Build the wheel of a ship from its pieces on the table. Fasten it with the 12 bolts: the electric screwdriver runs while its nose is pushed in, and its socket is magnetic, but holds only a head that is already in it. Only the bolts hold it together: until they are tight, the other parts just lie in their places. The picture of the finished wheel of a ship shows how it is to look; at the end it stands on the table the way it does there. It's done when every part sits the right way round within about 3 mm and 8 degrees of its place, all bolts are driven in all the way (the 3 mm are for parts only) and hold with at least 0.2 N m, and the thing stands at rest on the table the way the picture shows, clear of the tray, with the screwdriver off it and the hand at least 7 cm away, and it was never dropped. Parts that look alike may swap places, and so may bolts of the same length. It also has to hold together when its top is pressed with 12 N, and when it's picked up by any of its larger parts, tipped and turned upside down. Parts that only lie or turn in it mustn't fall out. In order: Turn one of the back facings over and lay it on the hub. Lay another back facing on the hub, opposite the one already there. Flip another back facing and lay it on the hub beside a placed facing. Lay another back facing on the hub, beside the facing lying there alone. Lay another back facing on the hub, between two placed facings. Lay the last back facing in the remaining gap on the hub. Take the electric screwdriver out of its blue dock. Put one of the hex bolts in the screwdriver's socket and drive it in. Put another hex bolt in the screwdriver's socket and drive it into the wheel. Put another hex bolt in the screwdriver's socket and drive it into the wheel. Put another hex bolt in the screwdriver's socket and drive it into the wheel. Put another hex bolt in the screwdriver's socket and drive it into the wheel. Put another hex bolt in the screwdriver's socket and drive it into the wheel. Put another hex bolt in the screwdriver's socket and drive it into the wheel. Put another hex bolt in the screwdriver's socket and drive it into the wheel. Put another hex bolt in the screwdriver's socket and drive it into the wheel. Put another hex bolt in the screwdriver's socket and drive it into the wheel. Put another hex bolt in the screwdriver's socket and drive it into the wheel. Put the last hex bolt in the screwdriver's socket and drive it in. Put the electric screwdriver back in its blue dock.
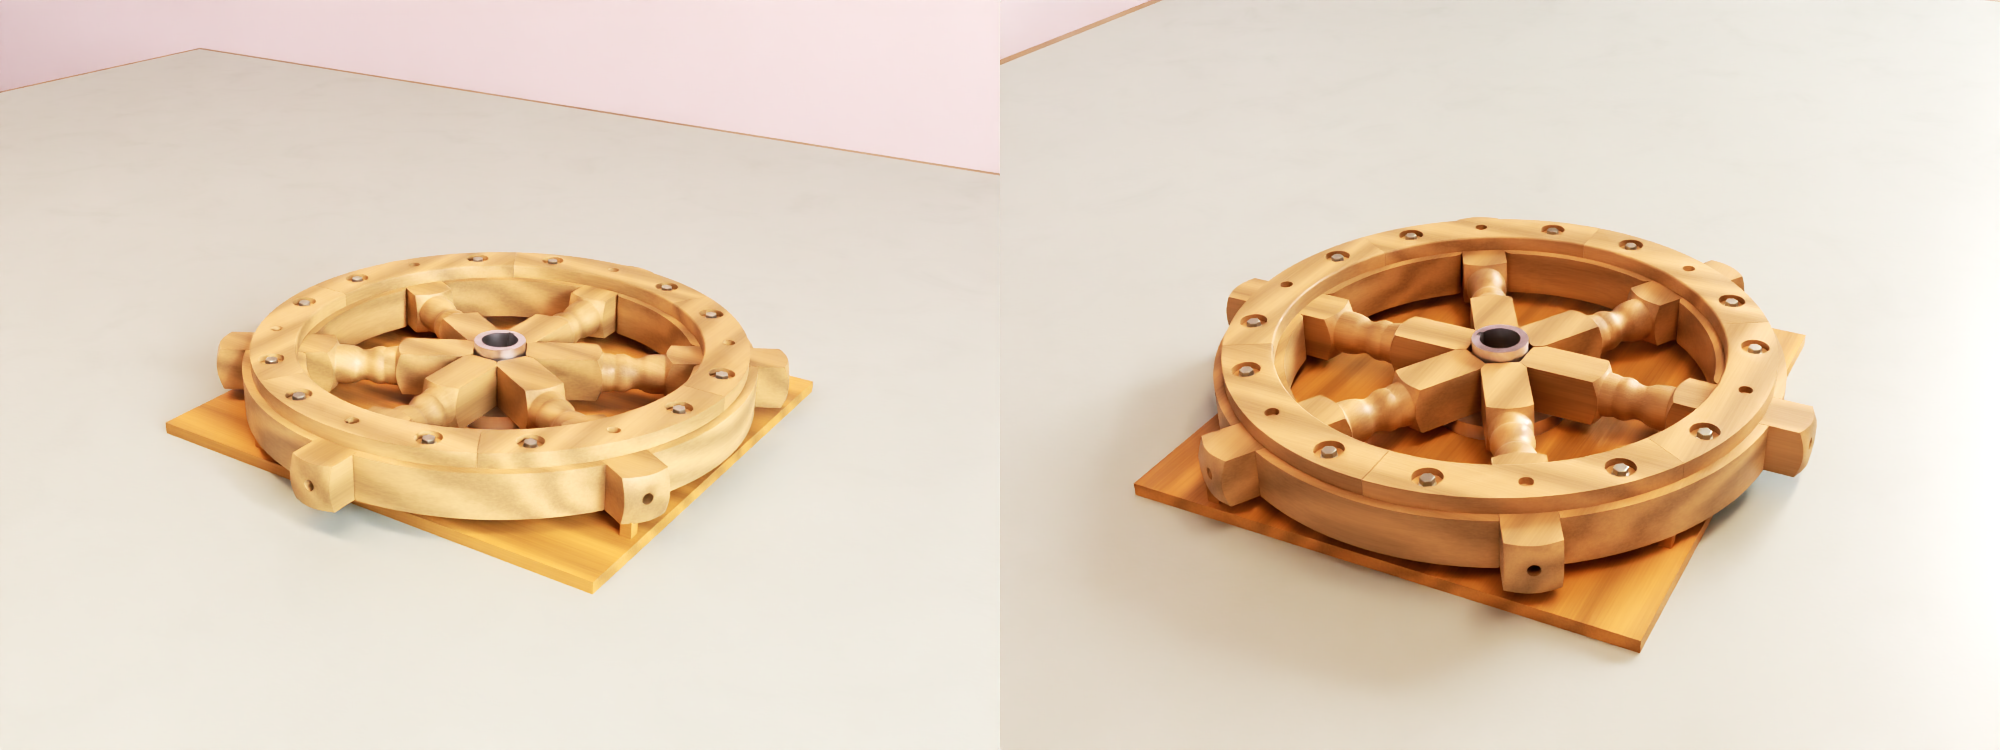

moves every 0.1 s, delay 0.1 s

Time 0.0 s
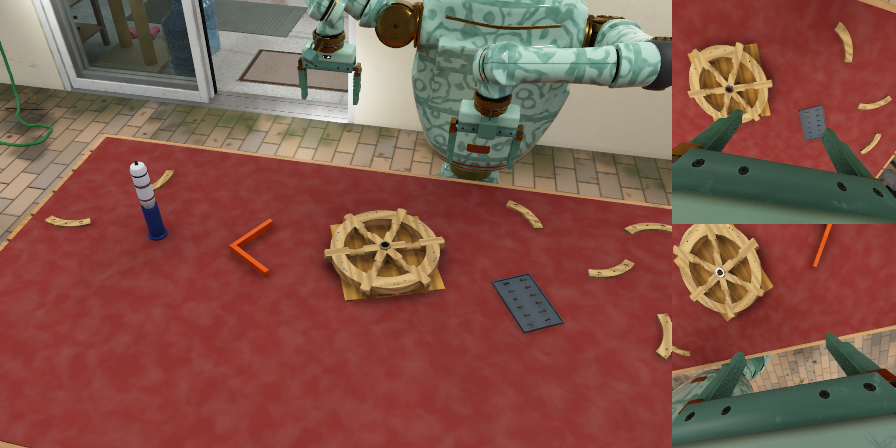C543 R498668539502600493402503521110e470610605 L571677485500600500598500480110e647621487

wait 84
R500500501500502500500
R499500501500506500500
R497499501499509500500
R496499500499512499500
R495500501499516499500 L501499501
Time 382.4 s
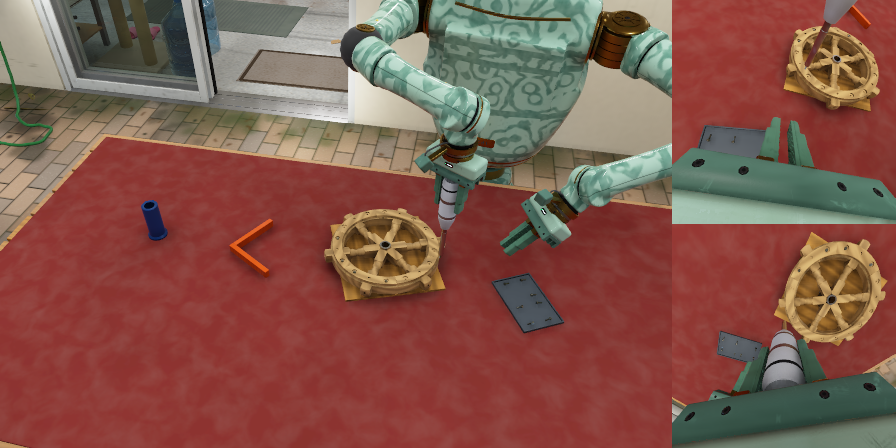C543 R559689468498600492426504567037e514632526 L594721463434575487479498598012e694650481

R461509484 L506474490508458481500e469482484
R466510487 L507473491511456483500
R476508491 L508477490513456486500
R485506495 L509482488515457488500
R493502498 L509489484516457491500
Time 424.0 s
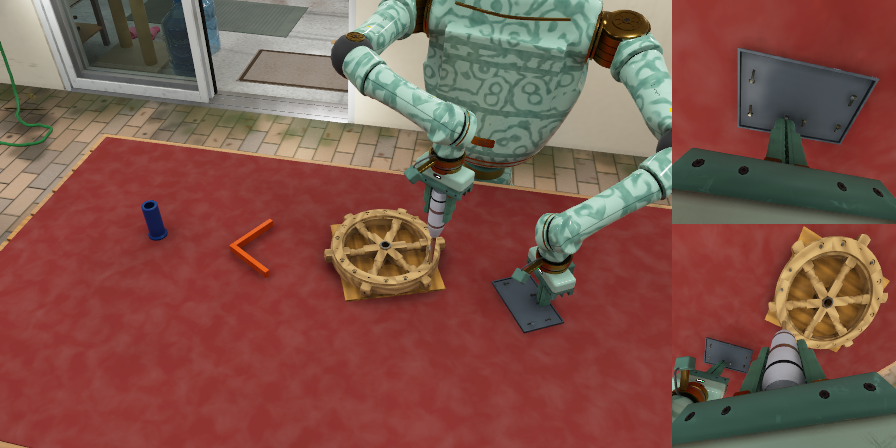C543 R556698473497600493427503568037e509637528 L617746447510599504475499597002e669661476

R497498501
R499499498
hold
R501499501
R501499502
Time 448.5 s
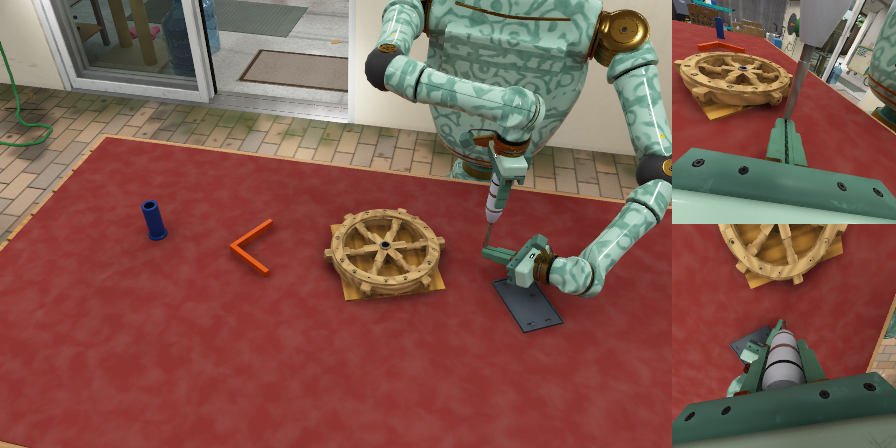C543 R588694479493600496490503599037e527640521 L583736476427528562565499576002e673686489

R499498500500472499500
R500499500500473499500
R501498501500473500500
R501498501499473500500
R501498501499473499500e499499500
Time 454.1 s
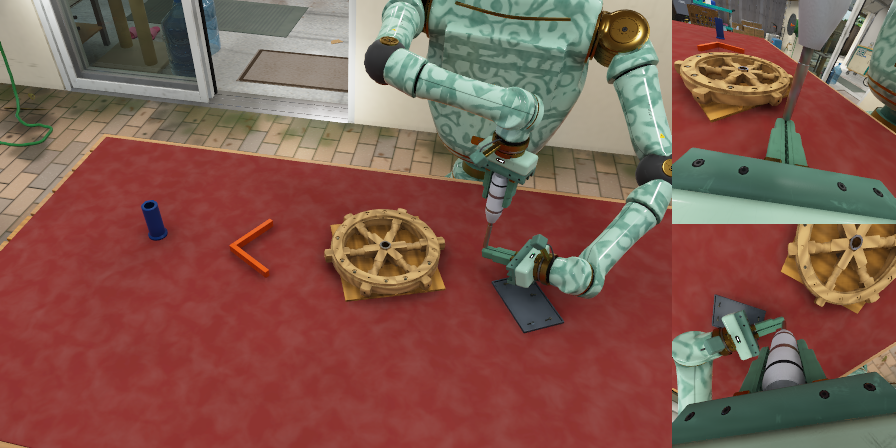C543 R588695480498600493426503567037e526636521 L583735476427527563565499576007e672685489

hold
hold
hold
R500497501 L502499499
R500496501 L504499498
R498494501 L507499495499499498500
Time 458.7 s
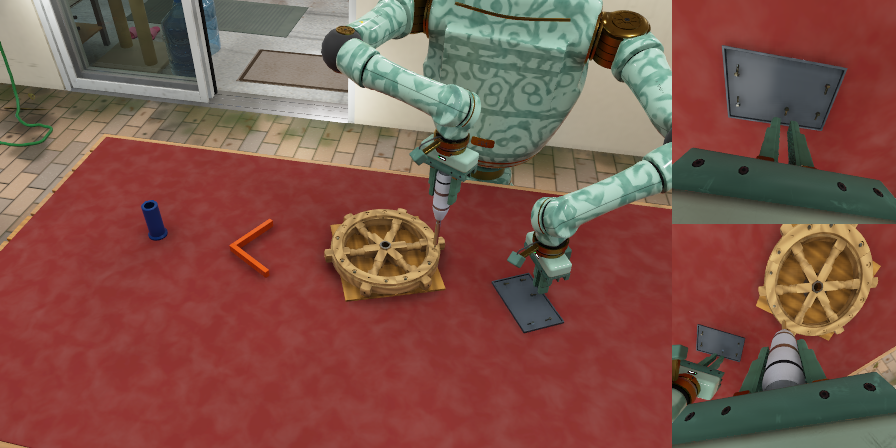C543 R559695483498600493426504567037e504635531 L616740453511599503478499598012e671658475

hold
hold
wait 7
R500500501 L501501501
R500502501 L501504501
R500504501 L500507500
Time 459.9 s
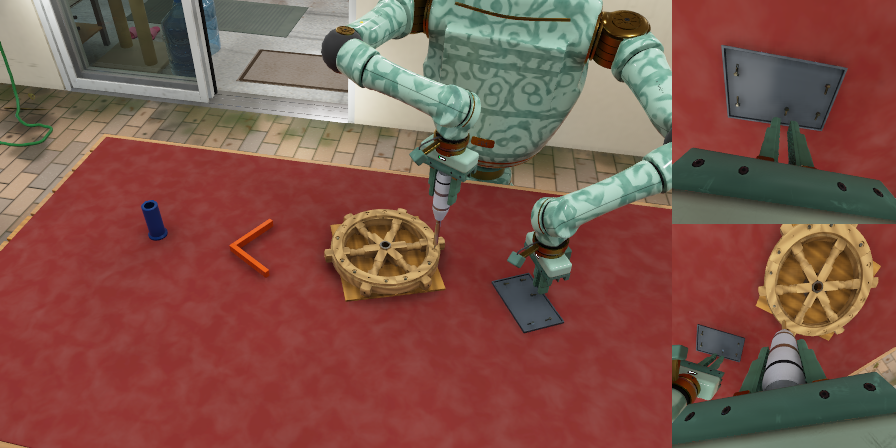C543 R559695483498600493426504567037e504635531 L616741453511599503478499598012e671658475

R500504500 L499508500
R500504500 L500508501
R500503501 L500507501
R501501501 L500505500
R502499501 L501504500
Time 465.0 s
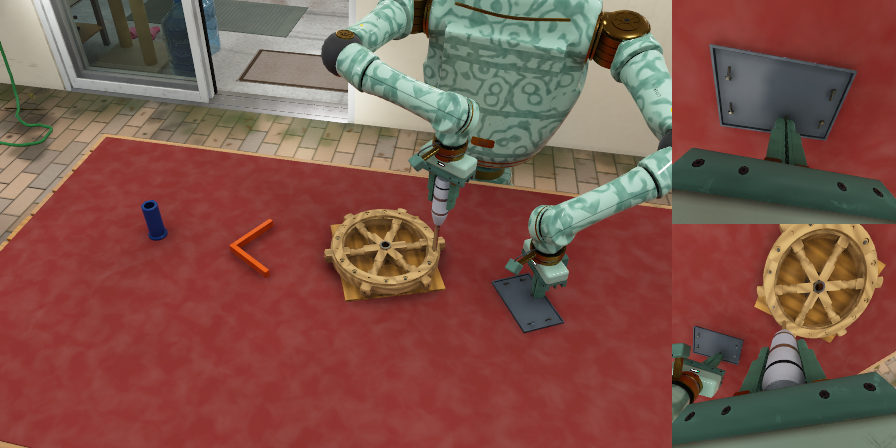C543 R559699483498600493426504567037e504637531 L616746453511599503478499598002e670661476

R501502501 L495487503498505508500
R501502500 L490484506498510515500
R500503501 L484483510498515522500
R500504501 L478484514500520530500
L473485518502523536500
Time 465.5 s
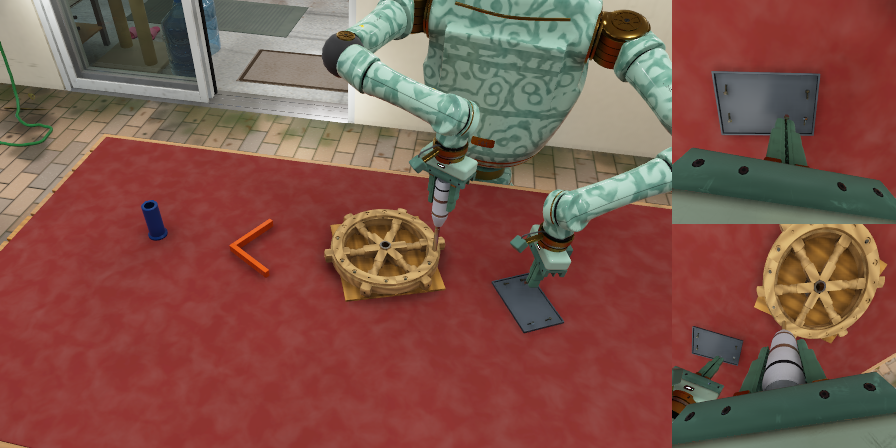C543 R559700483498600492426504567037e504637531 L610739456486599501496499600002e679660477

R500503501 L471488522505524539500
L471492525508525540500
R500503500 L472495525512524539500
R500503500 L473497524514524537500
R500503501 L476498523515522533500
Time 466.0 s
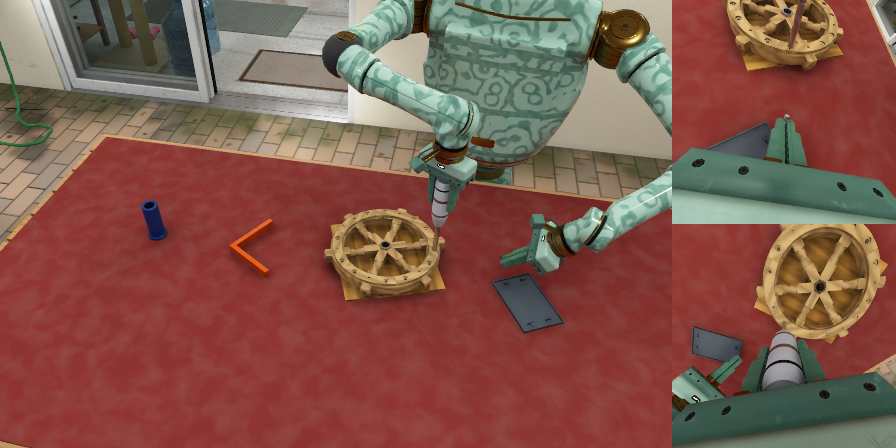C543 R559700483498600493426504567037e504638531 L593736468433567532541497591002e691671486

R500503501e498507501 L481499521516519528500
L486499515513514521500
L491500510509509513500
L496500505505505506500
R500503501
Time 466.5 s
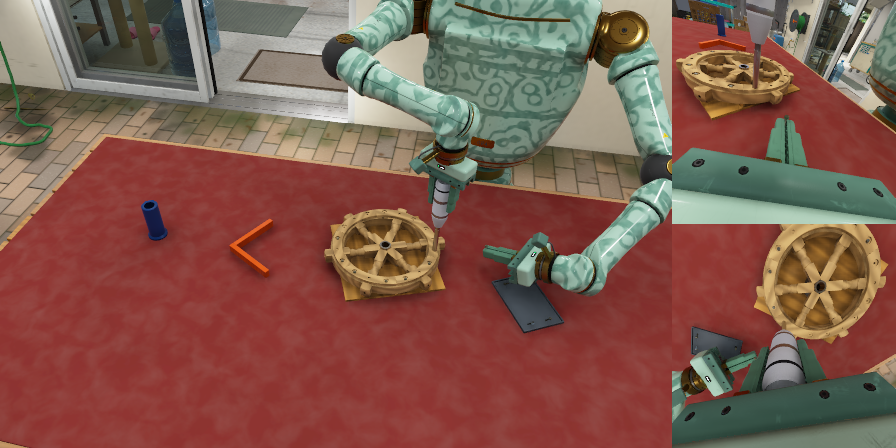C543 R559701483498600493426503567037e504639530 L584735477427528562565499576002e675685488

hold
hold
hold
hold
hold
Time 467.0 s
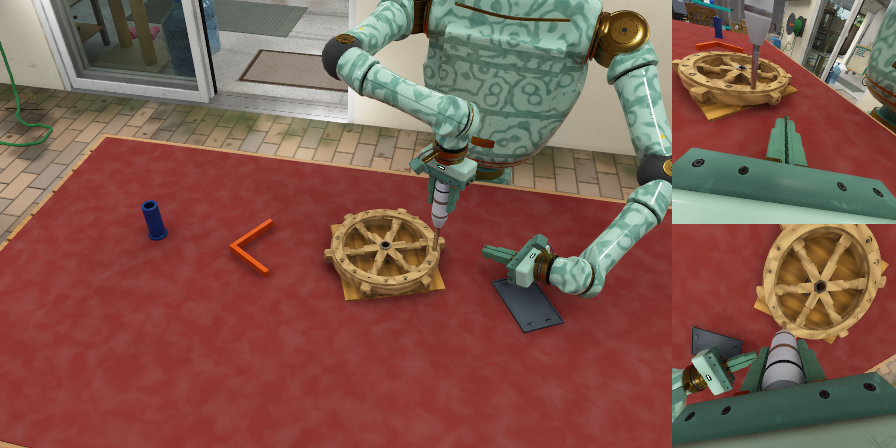C543 R559701483498600492426504567037e504639531 L584736477427527563565499576002e673685488

R500503500
R500503501
R500503501
hold
R500503501
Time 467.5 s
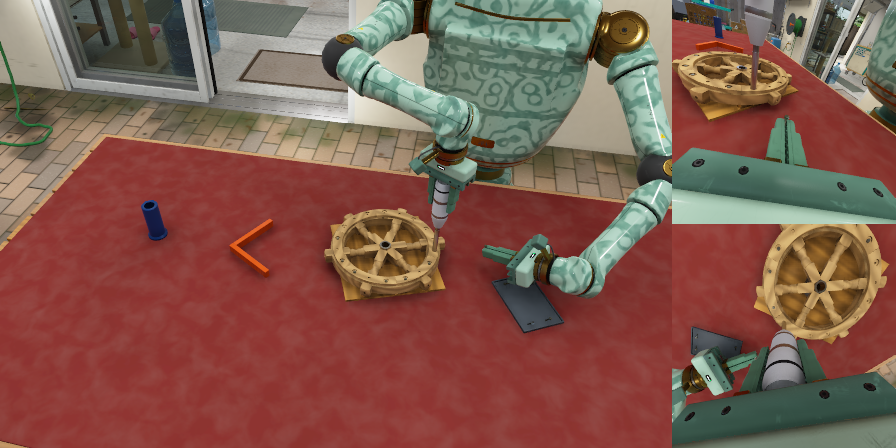C543 R559701483498600492426504567037e504639531 L584735477427527563565499576002e673685488

hold
R500503501
R500504501
hold
hold
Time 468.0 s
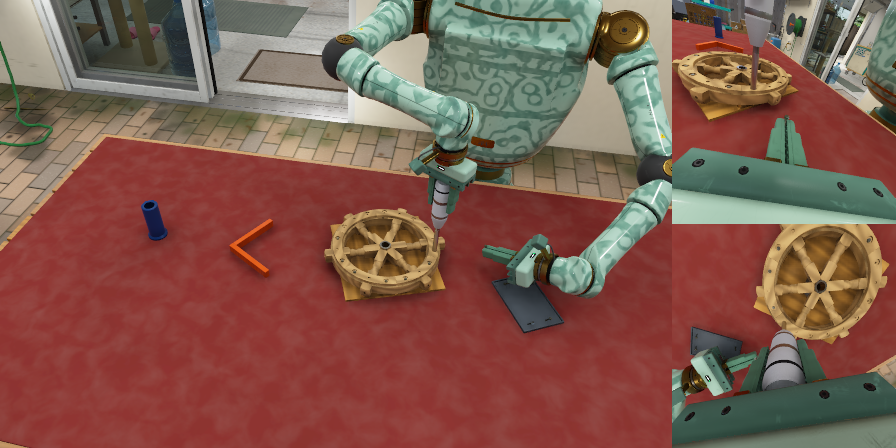C543 R559701483498600492426504567037e504639531 L584735477427527563565499576002e673685488

hold
R500504501
hold
hold
hold
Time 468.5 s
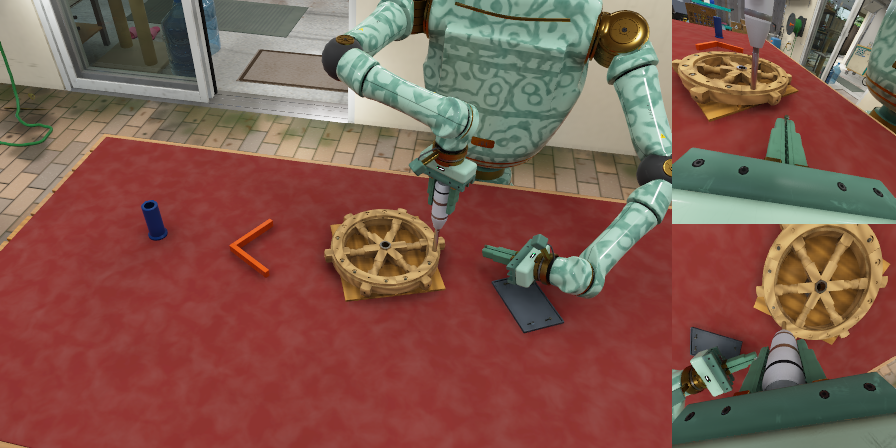C543 R559702483498600492426504567037e504640531 L584736477427527563565499576002e673685488

hold
hold
hold
hold
hold
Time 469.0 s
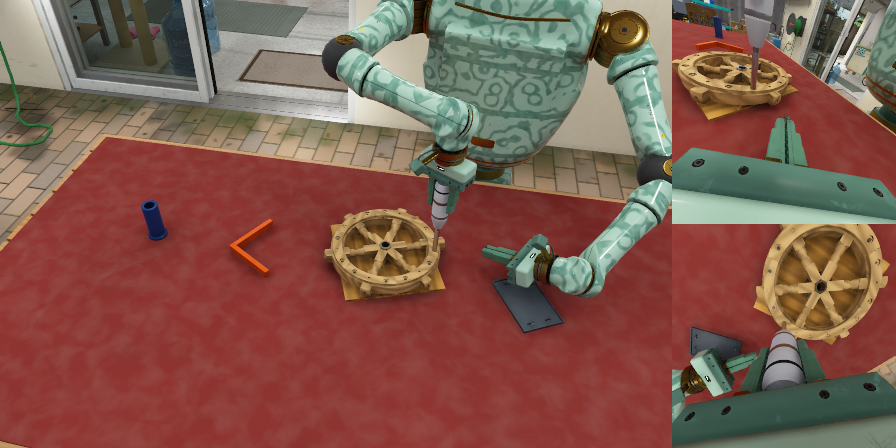C543 R559702483498600492426504567037e504640531 L584736477427527563565499576002e673685488

hold
hold
hold
hold
hold
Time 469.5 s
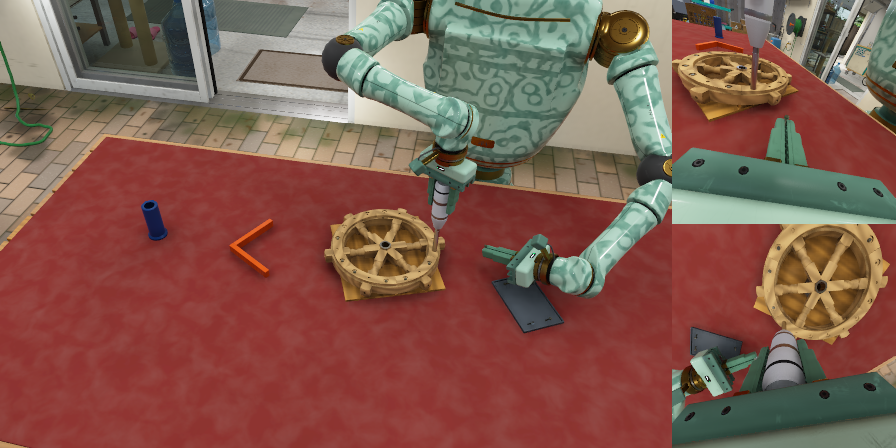C543 R559702483498600492426504567037e504640531 L584735477427527563565499576002e673685488

hold
hold
hold
hold
hold
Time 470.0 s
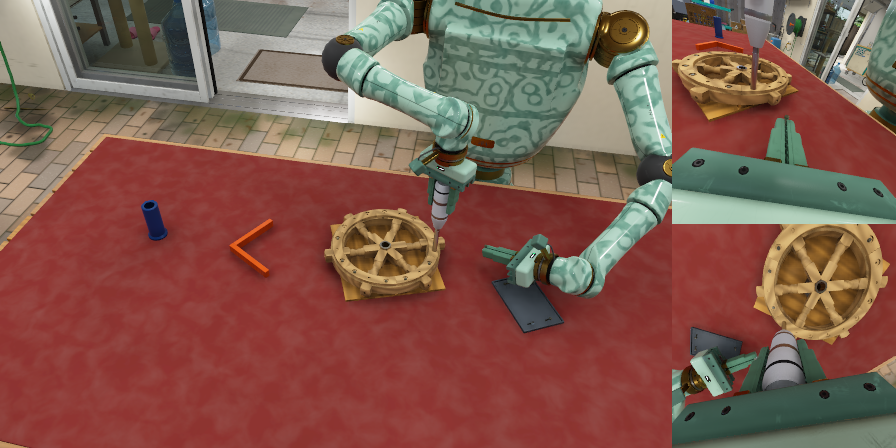C543 R559702483498600492426504567037e504640531 L584735477427527563565499576002e673685488

R500503500
R499501500501499499500
R499499500500497499500
R500495501500497500500
R500493501
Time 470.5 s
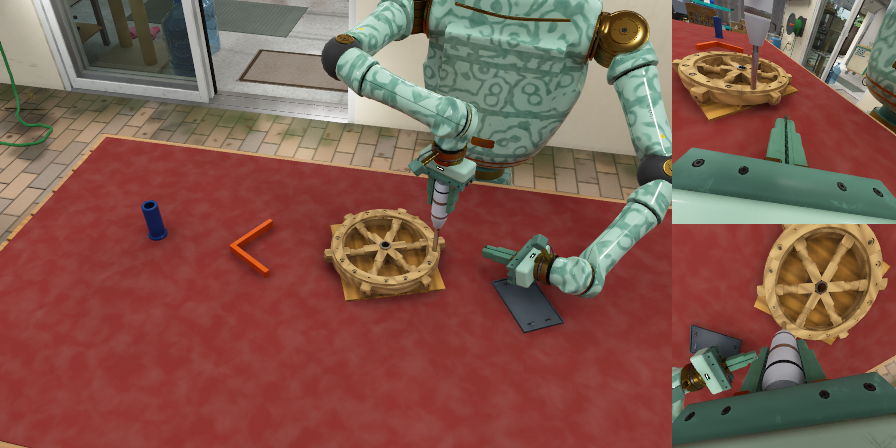C543 R559701483499600493424504565037e504639531 L584736477427527563565499576002e673685488

R500494501500499500500
R500495501 L500499501
hold
hold
hold
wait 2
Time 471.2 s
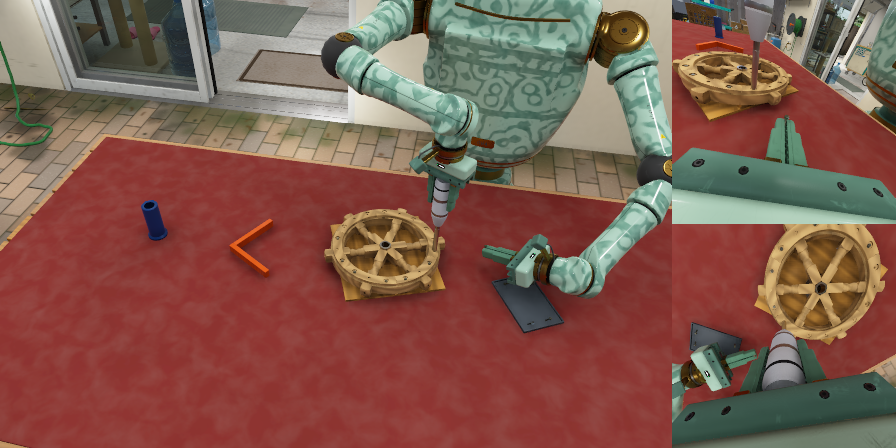C543 R559700483499600493423504564037e504638531 L583735477427527563565499576002e673685488

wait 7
R501495500
R503492500
R511488500
R521486500500501500500
R532486501500502500500
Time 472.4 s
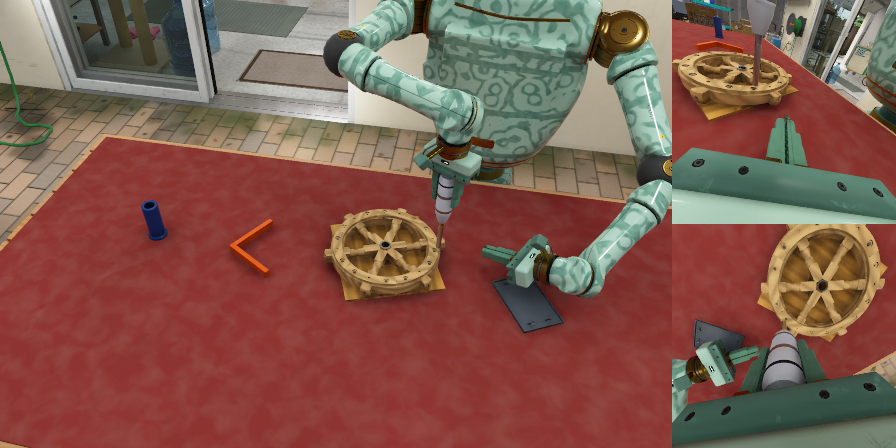C543 R562696483499600493424504564037e505637530 L583736477427527563565499576002e673685488

R541486502500502500500
R543487501499502500500
R540490499499502500500
R530493499
R519495500
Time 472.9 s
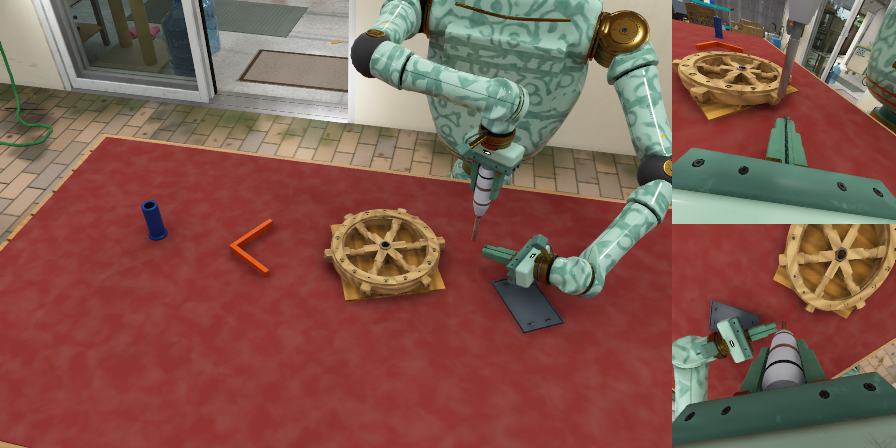C543 R582691482498600493426504567037e519633523 L584736477427527563565499576002e673685488

R509497501
hold
hold
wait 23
R501499500
R503501499
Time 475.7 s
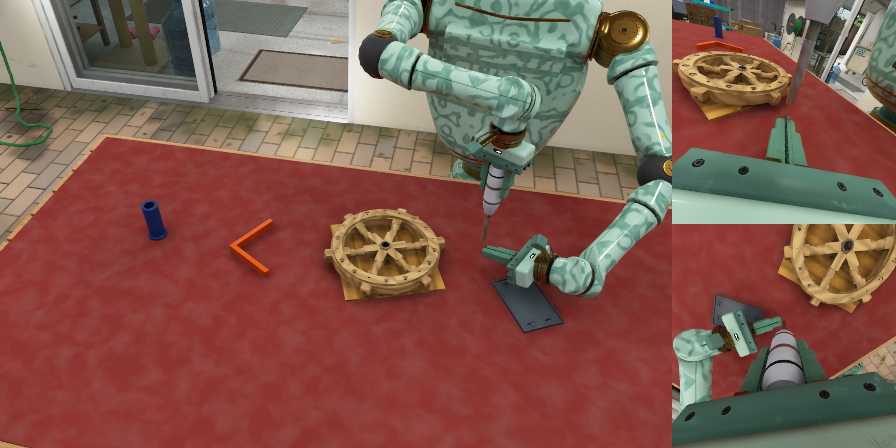C543 R586691482499600492426504567037e523633522 L583736477427527563565499576002e673685488

R504504498
R504504498
R503503498
R502502499 L500498501
R501501500
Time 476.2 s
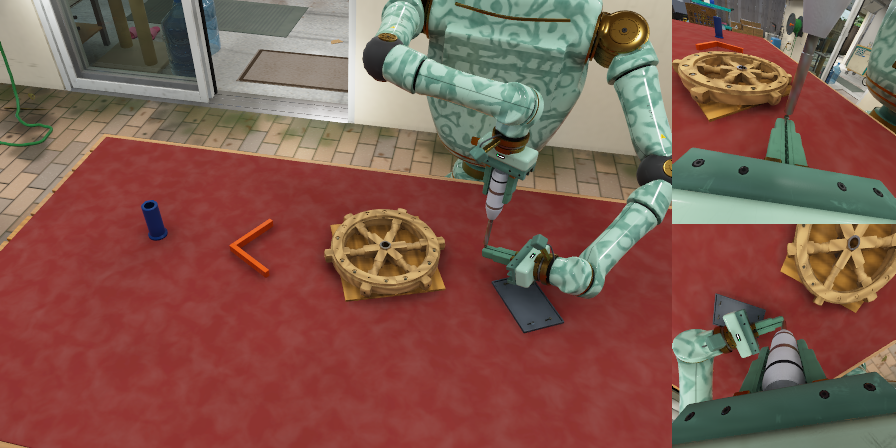C543 R588693481498600493426504567037e526634521 L583736477427527563565499576002e673685488

R501501501
R500501500
R500501500500504500500
R500500499500513500500 L500499500
R500500499500522501500e501507500 L500499500500500501500
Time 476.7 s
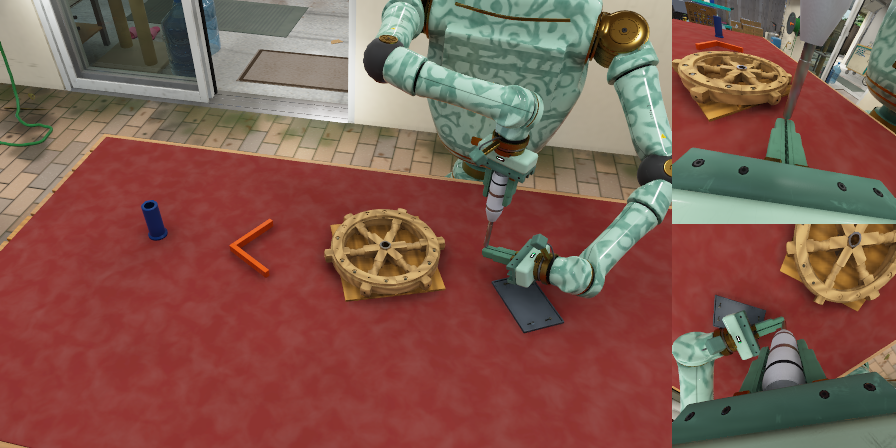C543 R588694481498600493429504571037e526635521 L584736477427528563565499576002e673685488

R500499500500526501500
R501499502499526500500
R500498503499525500500
R500498502500525500500
R499498500501526500500
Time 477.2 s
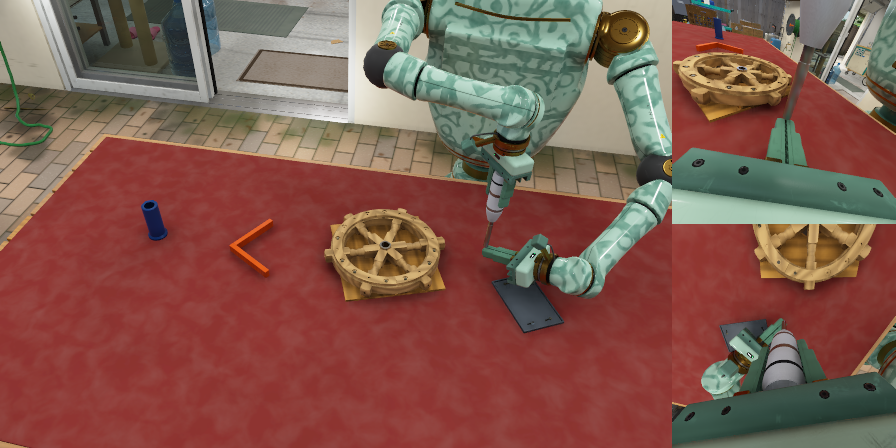C543 R588694480495600494468504595037e526638521 L583735477427527563565499576001e673685488

R500499500501526500500
R501498500500526501500
R501498500500526501500 L500499501
R501498501500526500500e500508500
R500499502499519500500
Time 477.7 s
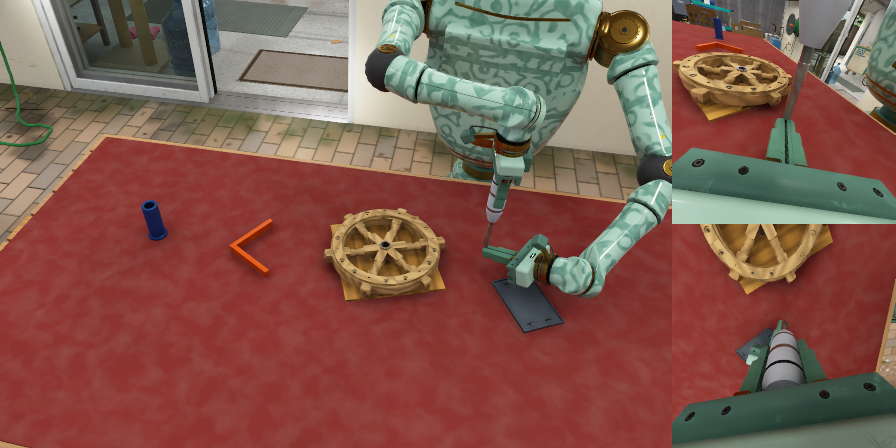C543 R588694478493600498516503599037e527640520 L583735477427527563565499576002e673685488

R499499502499499500500
R499498501500481500500
R500499500500474500500
R500499500500473501500
R501498500500472501500
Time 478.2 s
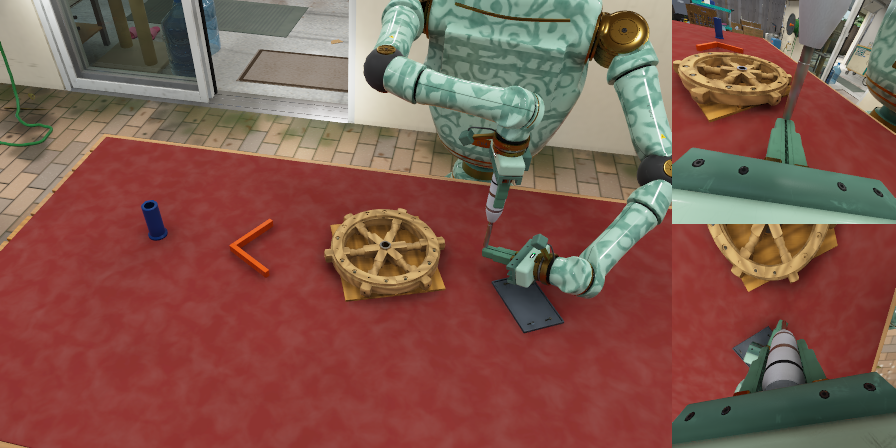C543 R588695479494600497500503600037e526641521 L583735477427527563565499576002e673686488

R501498501500472500500
R500498501500472500500
R500498501499472500500
R499498501500473500500
R500498501500474500500e499499501
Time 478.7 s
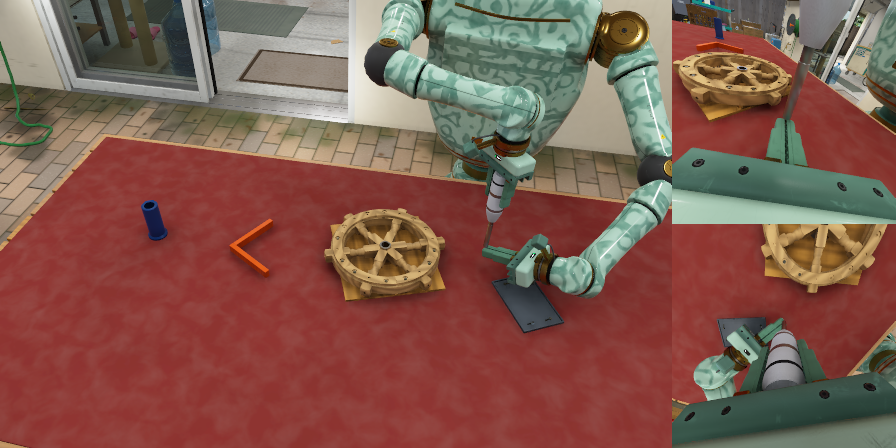C543 R588694480496600493450504587037e526637521 L583735477427527563565499576001e673686488

R500499501500473500500
R501499501500477500500
R501499501500490500500
R500499501500502500500
hold
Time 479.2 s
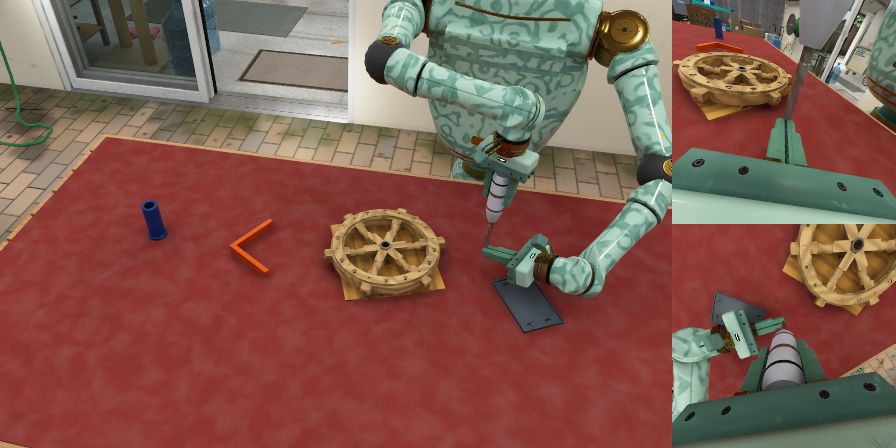C543 R588695481498600492424503565037e527636521 L583735477427527563565499576002e673685488

hold
R500498501
R501497500
hold
R500497501
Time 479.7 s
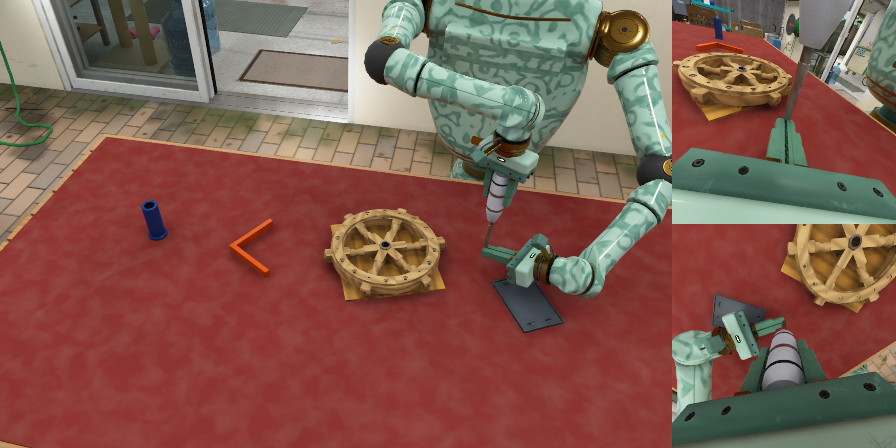C543 R588694481498600493426503568037e526636521 L583735477427527563565499576002e673685488

hold
hold
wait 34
R500499501
R500500500
hold
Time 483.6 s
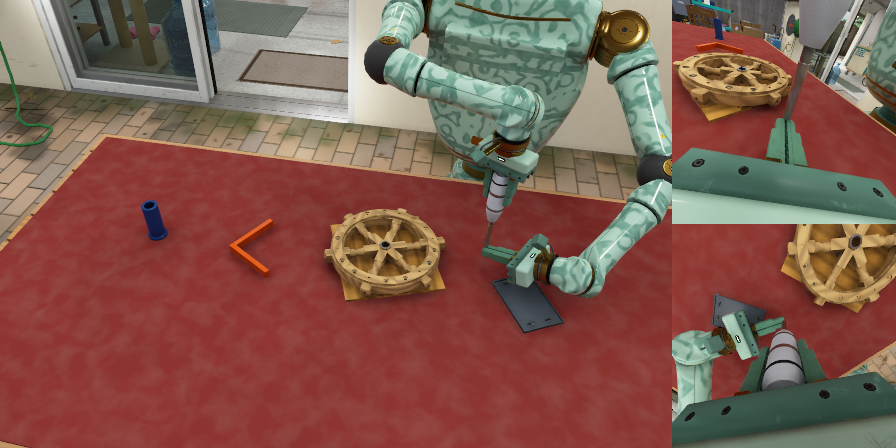C543 R588694481498600493426504567037e526636521 L583735477427527563565499576002e673685488

L500500501500500500515
L500499501500500500508
hold
L500499500
R500498501
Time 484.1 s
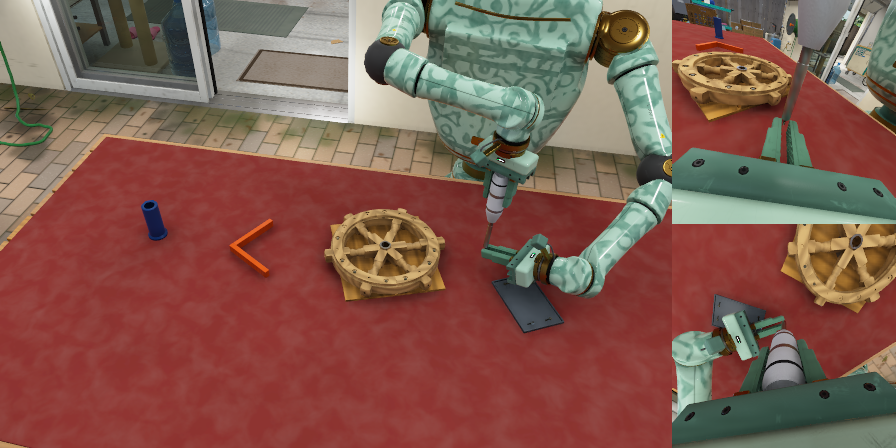C543 R588695481498600493426503567037e526636521 L583735477427527563565499576009e673685488

R500496501 L502499498
R499494502 L505499496
R496492504 L509500493498498498500
R492490507 L511501490496496496500
R484488511 L513502489493493491500
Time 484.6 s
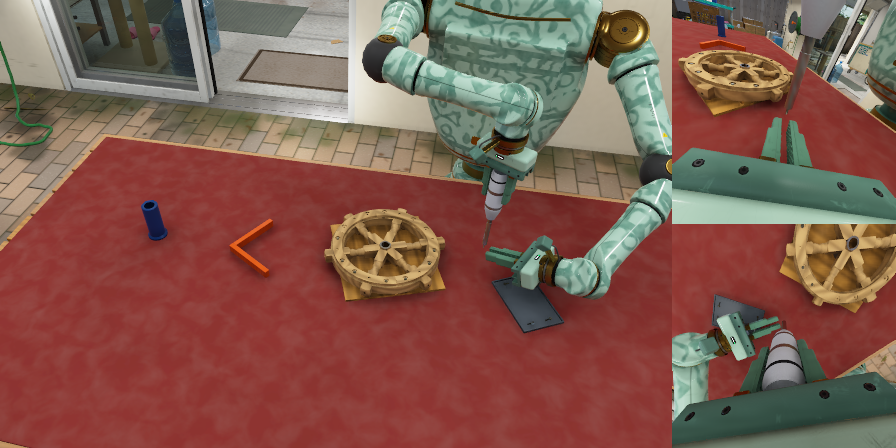C543 R587693481498600493426503567037e525635521 L586736474426530561564499577009e674685488

R475488516 L514504489490488485500
R468491522 L514506489487483478500
R464494526 L514507491486480473500
R462499526 L514506492487479471500
R463504525 L514505493489479471500
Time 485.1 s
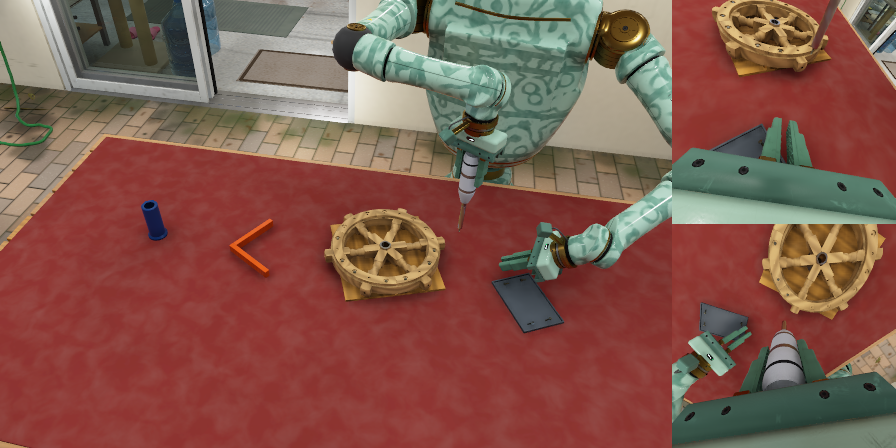C543 R572689492498600492426504567037e510632528 L595739468432566532540498591009e690676488

R468509522 L515504493491478469500
R473512518e475510518 L517503493493477468500
R480511513 L518502493496477466500
R487507509 L519502494499477466500
R494502505 L517501496501479469500
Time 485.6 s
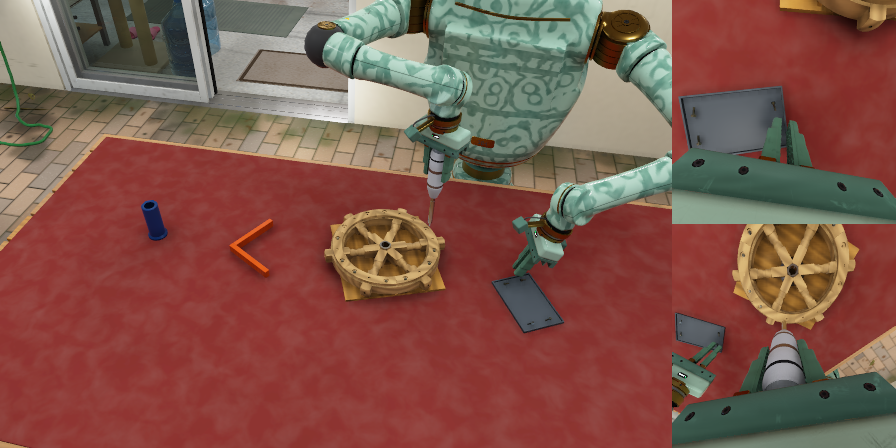C543 R557694501498600492426504568037e495635538 L606740464474597502501498600009e687662481

L515500498502482473500
L511500500503487480500
L508500501503491487500
L504500501502496493500
L502499501
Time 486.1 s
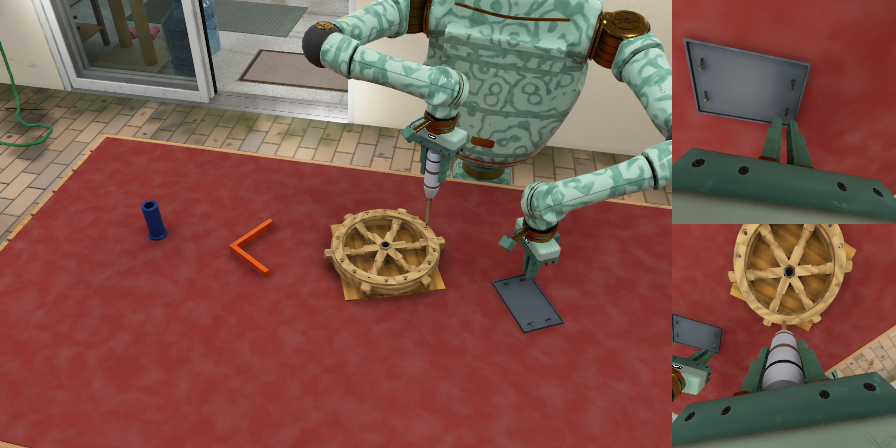C543 R557695502498600493426503568037e493636539 L613740464510599503476499597009e671658475

hold
hold
hold
hold
hold
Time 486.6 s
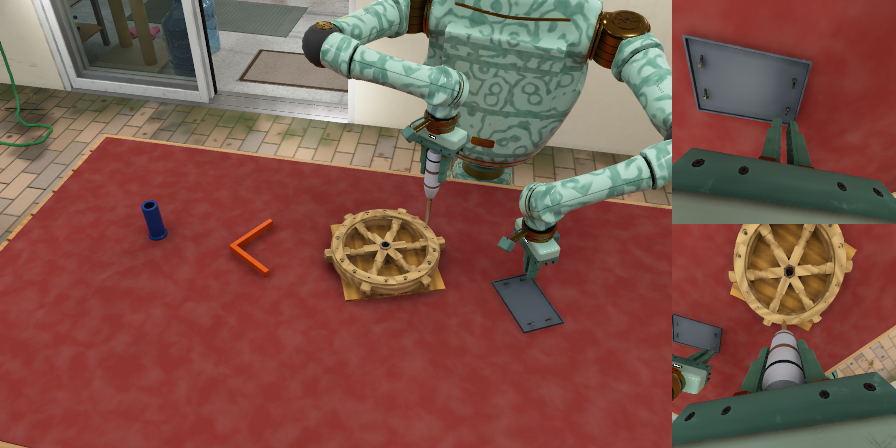C543 R557695502498600493426503568037e493636539 L613740464510599503476499597009e671658475

hold
hold
hold
hold
hold
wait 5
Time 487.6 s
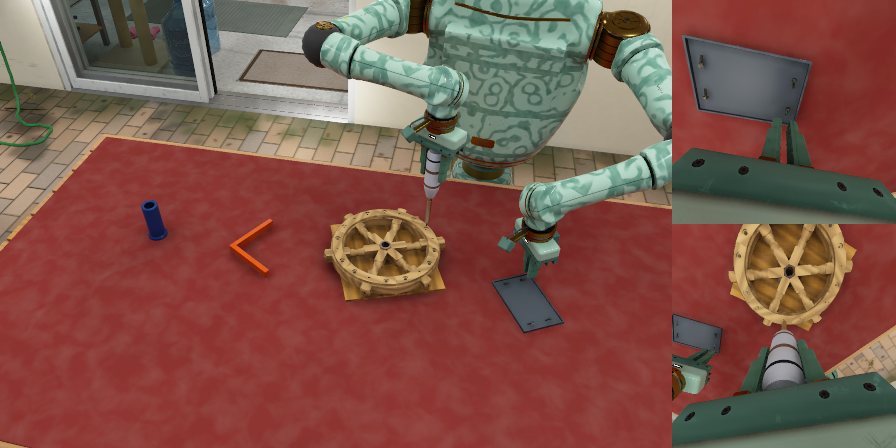C543 R557695502498600493426503568037e493636539 L613740464511599503476499597009e671658475

hold
hold
hold
hold
hold
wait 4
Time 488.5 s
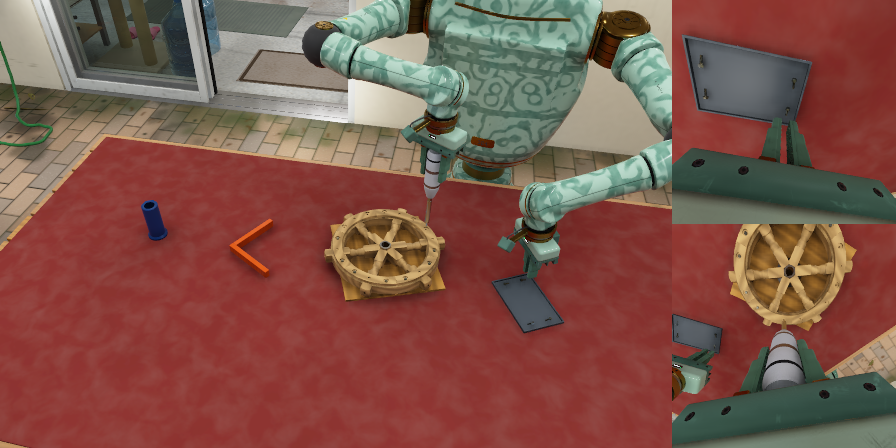C543 R557695502498600493426503568037e493636539 L613740464511599503476499597009e671658475

hold
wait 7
R500499500
R500501500 L500502501
R500503500 L500504501
R500504501 L500507501500501500500
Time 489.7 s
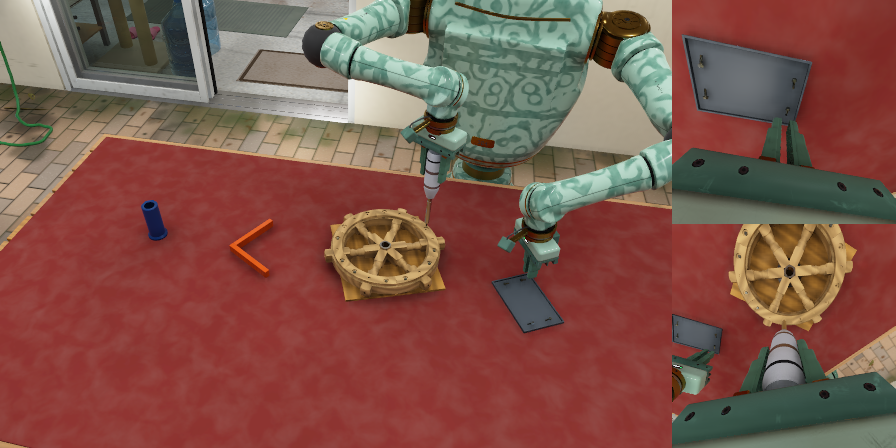C543 R556695502498600493426503568037e493636539 L613741464510599503476499597009e671658475

R500504501 L500508500500502500500
R500503501 L500508501
R500502501 L501507501500501500500
R501501501 L501505500
R502500501 L500504500
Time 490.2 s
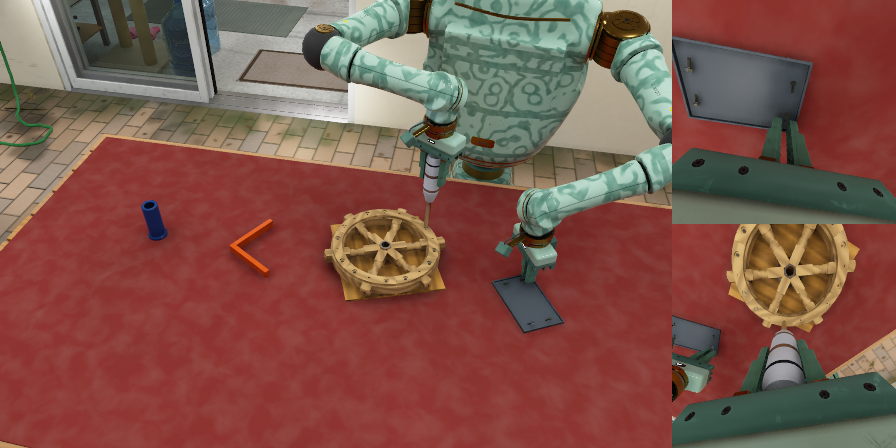C543 R556698502498600493426504567037e493637539 L613745464511599503478499598009e670660475

R501499502
R499499502 L499504500
R497498501
R498498499501501500500 L500501501500500500491
R501498497
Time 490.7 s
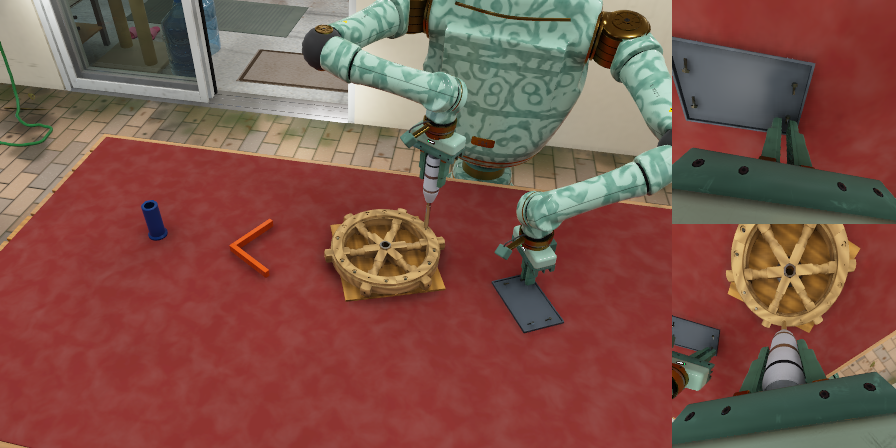C543 R556698502498600492426504567037e493638539 L613746464511599503478499598009e669661476

R503499499 L500501501500500500500
R503498502
R502498504
R499498503
R497499501
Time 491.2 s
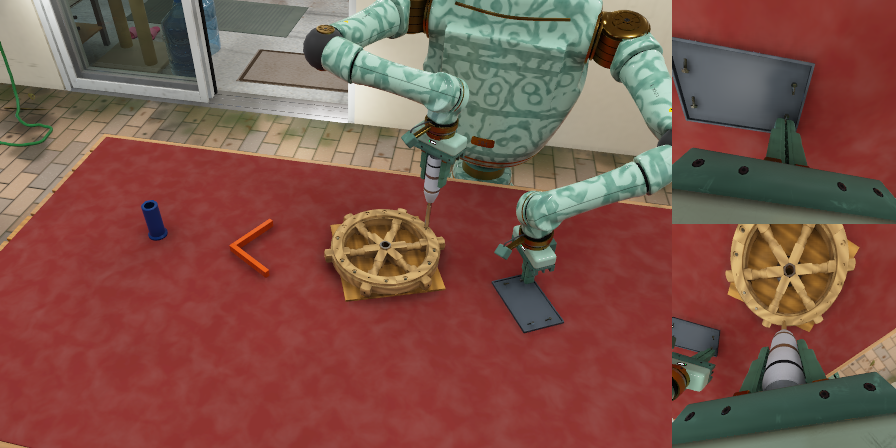C543 R557698502497600493427503568037e494637539 L613746464511599503478499598002e669661475

R497499498
R499499496
R501498499
R502498502
R501499502
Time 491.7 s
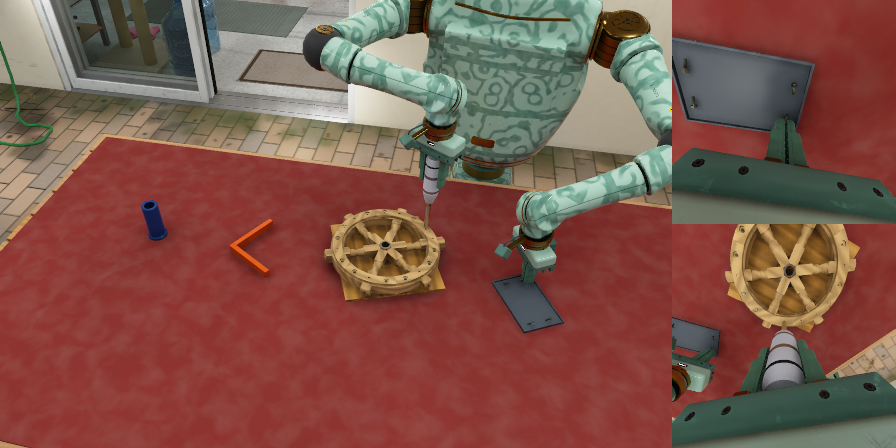C543 R556699501498600494427503568037e494638539 L613746464511599503478499598002e669661475

hold
hold
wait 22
L500500500
R500500501 L500498500
R500501501 L500496500500501501500
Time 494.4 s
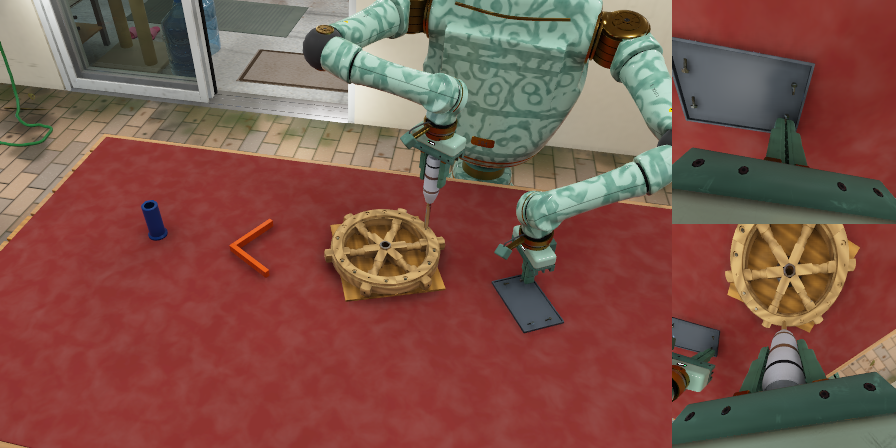C543 R557699502498600493427503568037e494638539 L613746464511599503478499598002e669661475

R500502501 L498493501499503504500
R500502501 L494491502498506510500
R501502501 L488492504498511517500
R501503501 L483493506498516525500
L477494508500521532500
